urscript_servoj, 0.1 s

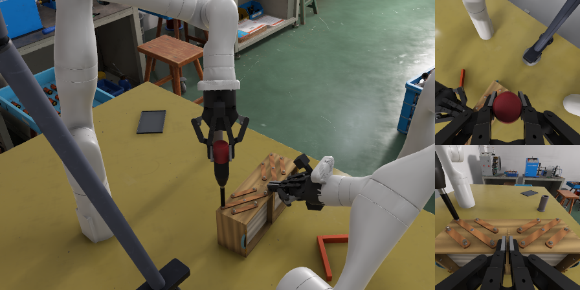R joints -10 50 -16 121 -76 58 -13, 388 -31 144, -13 92 -37, 99 14 0, 4. L joints 26 11 -6 103 -28 77 -65, 255 38 306, -37 -33 -87, -67 74 1, 35. Camera -348 -544 945, 57 56 -60, 68 -73 -4
servoj([-0.1692, 0.8743, -0.2835, 2.1176, -1.3266, 1.0153, -0.2268]) # right
rq_move(244) # right
servoj([0.4623, 0.1870, -0.1019, 1.7996, -0.4920, 1.3471, -1.1419]) # left
rq_move(149) # left

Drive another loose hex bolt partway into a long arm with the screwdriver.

servoj([-0.1649, 0.8769, -0.2799, 2.1205, -1.3276, 1.0040, -0.2230]) # right
rq_move(234) # right
servoj([0.4632, 0.1861, -0.1024, 1.8075, -0.4906, 1.3367, -1.1378]) # left
rq_move(194) # left
